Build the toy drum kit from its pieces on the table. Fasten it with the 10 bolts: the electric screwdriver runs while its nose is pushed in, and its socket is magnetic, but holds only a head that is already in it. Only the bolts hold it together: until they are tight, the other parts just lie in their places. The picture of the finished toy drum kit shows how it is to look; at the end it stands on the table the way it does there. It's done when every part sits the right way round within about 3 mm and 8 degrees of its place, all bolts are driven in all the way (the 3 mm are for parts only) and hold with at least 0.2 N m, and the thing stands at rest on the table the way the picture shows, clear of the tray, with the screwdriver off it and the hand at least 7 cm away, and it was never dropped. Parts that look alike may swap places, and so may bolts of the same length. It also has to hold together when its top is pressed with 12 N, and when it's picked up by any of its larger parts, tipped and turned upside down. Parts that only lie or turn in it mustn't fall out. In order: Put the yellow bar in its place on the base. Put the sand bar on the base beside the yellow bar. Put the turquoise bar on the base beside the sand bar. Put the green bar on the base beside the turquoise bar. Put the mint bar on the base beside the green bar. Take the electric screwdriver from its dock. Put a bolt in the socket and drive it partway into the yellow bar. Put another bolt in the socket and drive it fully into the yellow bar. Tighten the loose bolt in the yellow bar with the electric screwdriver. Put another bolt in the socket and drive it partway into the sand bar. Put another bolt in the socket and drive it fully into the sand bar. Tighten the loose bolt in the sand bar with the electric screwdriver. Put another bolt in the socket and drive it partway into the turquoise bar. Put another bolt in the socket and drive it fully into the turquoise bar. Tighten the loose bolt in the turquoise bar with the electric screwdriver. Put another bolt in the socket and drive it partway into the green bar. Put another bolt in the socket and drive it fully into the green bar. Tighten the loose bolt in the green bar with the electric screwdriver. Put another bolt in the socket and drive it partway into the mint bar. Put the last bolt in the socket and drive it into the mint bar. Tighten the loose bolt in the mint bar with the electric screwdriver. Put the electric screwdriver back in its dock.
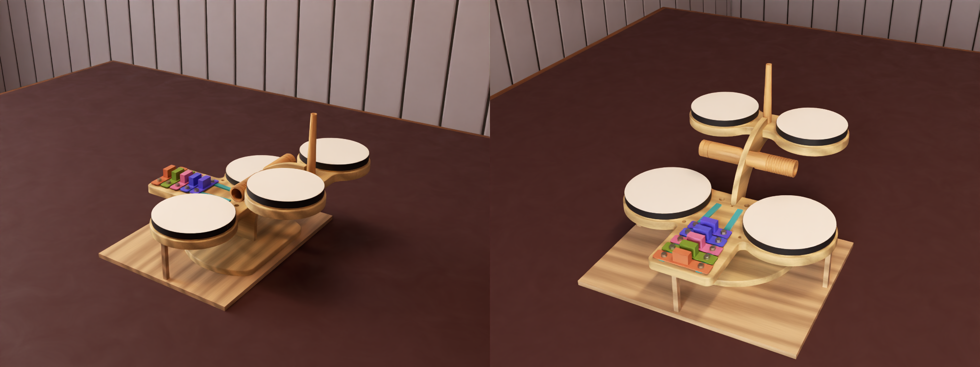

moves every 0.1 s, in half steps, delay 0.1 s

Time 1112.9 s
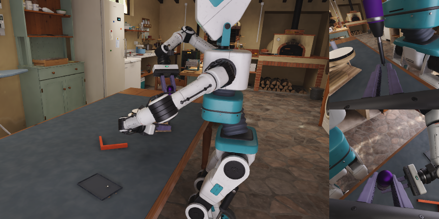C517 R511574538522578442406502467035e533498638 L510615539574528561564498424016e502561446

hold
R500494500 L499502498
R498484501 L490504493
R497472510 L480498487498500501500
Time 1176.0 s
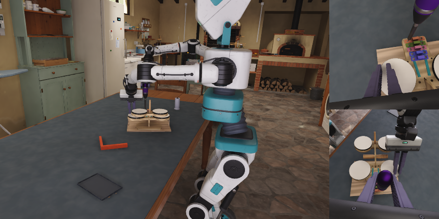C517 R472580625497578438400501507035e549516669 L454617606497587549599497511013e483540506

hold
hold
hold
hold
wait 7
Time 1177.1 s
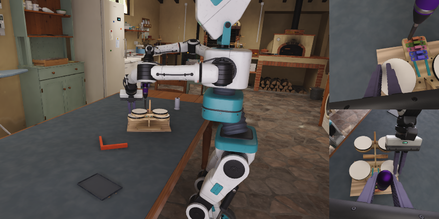C517 R472580625497578438400501507035e549516669 L454617606497587549599497511013e483540506

hold
hold
hold
hold
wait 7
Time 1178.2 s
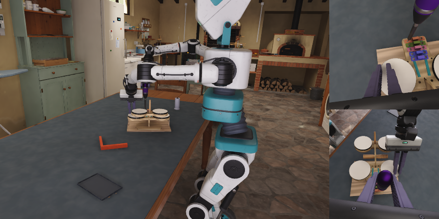C517 R472580625497578438400501507035e549516669 L454617606497587549599497511013e483540506

hold
hold
hold
hold
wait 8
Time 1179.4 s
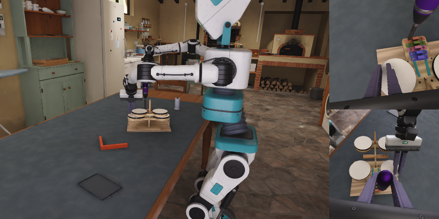C517 R472580625497578438400501507035e549516669 L454617606497587549599497511013e483540506

hold
hold
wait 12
R500502503
R500504503
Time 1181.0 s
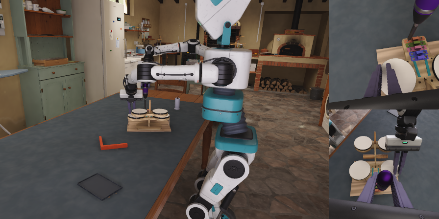C517 R472580625497578438400501507035e549517669 L454617606497587549599497511013e483540506

R500506503
R500506503
R498506501
R498506501
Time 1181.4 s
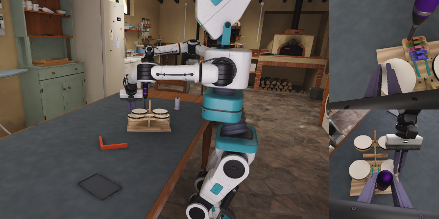C517 R472581625497578438400501507035e549517669 L454617606497587549599497511013e483540506

R500506500
R500506500
hold
hold
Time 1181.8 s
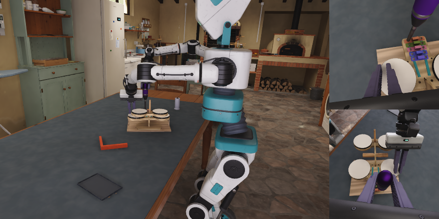C517 R472583625496578438400501507035e549518669 L454617606497587549599497511013e483540506

hold
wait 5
R498498504
hold
R498500501
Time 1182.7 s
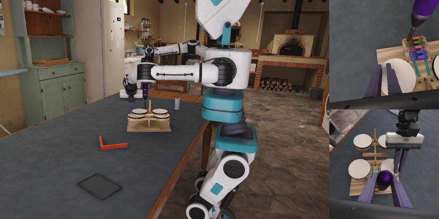C517 R472583625497578438400501507035e549518669 L454617606497587549599497511013e483540506

R500502500
R501502502
R501500504
R498500504
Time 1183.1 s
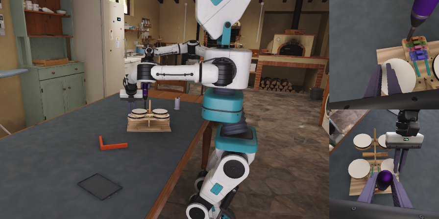C517 R472583625496578438400501507035e549518669 L454617606497587549599497511013e483540506

R496500501
R498500497
hold
R502500499
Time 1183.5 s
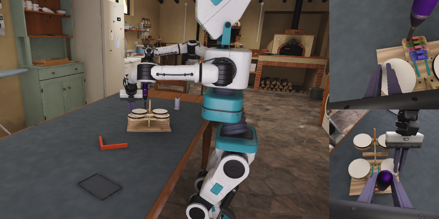C517 R472583625497578438400502507035e549518669 L454617606497587549599497511013e483540506

R501500502
R500500503
hold
hold
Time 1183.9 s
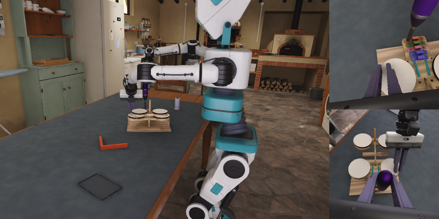C517 R472583626497578438400501507035e549518669 L454617606497587549599497511013e483540506

R499502498
hold
hold
hold
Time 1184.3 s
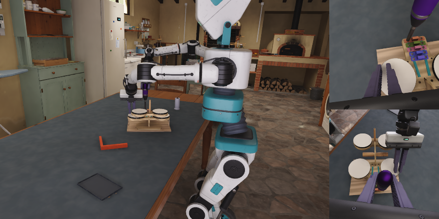C517 R472583625497578438400501507035e549518669 L454617606497587549599497511013e483540506

hold
hold
hold
hold
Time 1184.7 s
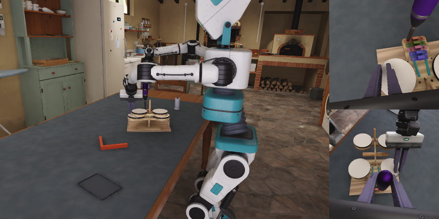C517 R472583625497578438400501507035e549518669 L454617606497587549599497511013e483540506

hold
hold
R498504501
R498506501
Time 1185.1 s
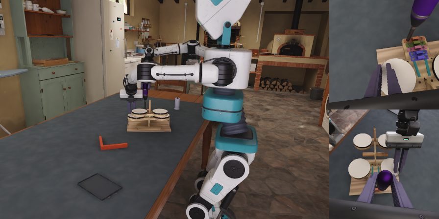C517 R472583625497578438400501507035e549518669 L454617606497587549599497511013e483540506

R500510500
R499514498
R500514500
R498512501
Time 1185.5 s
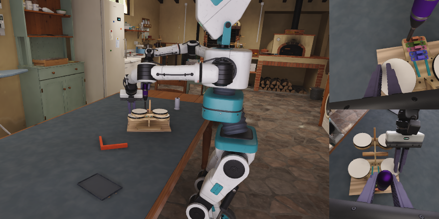C517 R472584625497578438400501507035e549519669 L454617606497587549599497511013e483540506

hold
hold
hold
R500512500
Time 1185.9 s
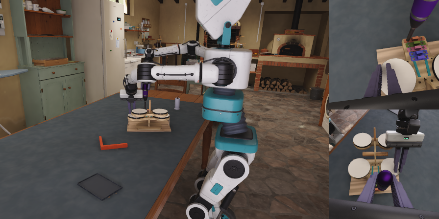C517 R472584626497578438400502507035e549519669 L454617606497587549599497511013e483540506

hold
hold
R500512500
hold
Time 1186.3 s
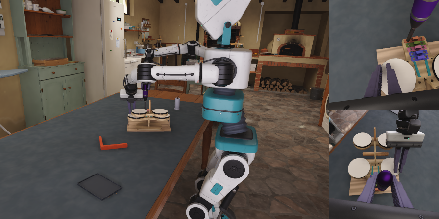C517 R472584626497578438400501507035e549519669 L454617606497587549599497511012e483540506

hold
hold
R499512498
hold
